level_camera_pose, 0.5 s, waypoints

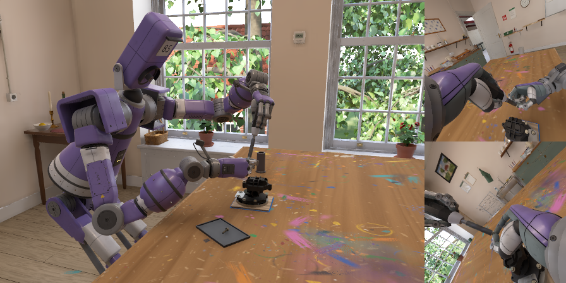R 128 328 1126, 57 10 82, 82 -1 -57, 0, tips 17 39 105, 19 54 107, 6 45 63, -10 43 56. L 155 212 1162, -17 93 -33, -30 27 91, 20, tips 15 -29 124, 23 -67 125, 5 -63 125, -10 -43 56. Base. Camera 1256, 0 22 97, 100 1 0
R532582532557510582582499443000t500500500i500500500m500500500r500500500 L539553541483593467470527591020t500500500i500500500m500500500r500500500 B500500500

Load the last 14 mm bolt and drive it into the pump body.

Rt502505498i501494497m500500501r500500501 L538553540484593467508535593006t504468487i498520493m501511495
